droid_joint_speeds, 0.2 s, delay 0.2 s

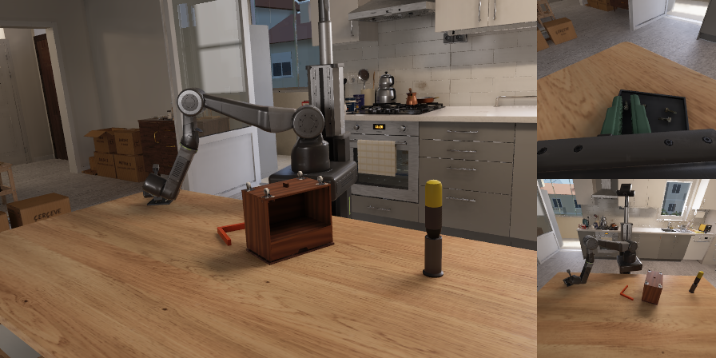R joints 67 83 68 -92 62 -32, 134 -690 19, -72 -57 -40, -62 78 0, 11. Torso joints 495. Base. Camera 1608 633 503, -86 -45 -23, -45 89 -7

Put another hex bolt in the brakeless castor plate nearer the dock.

[0.00, 0.02, -0.01, 0.00, 0.00, 0.01, 0.90, 0.000, 0.000, 0.000, 0.00]
